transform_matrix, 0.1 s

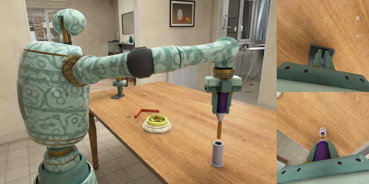R 485 -603 224, 0 0 -100, 82 -57 0, 32. L 598 506 16, 0 0 -100, 62 -78 0, 11. Base. Camera -106 -1048 486, 48 84 -26, 86 -50 -4
right matrix: 0.571 0.821 0.001 0.485 0.821 -0.571 -0.005 -0.603 -0.003 0.004 -1.000 0.224; gripper: 0.032
left matrix: 0.782 0.624 -0.001 0.598 0.624 -0.782 0.000 0.506 -0.001 -0.001 -1.000 0.016; gripper: 0.011
base: 0.000 0.000 0.000

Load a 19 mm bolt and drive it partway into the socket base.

right matrix: 0.571 0.821 0.003 0.485 0.821 -0.571 -0.005 -0.602 -0.002 0.005 -1.000 0.225; gripper: 0.022
left matrix: 0.781 0.624 -0.001 0.598 0.624 -0.781 0.000 0.507 -0.001 -0.001 -1.000 0.016
